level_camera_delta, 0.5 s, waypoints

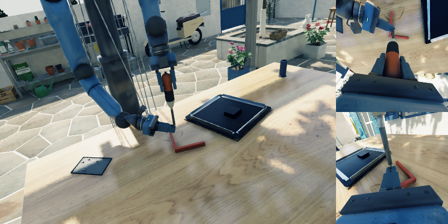R -63 507 751, 95 23 -19, -19 -1 -98, 2. L -49 310 742, 5 95 -30, 99 -2 12, 39. Base. Camera 1342, -8 49 87, 99 16 0

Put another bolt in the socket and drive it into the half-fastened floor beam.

R500499500500500500503 L501504501500500500491 B500500500
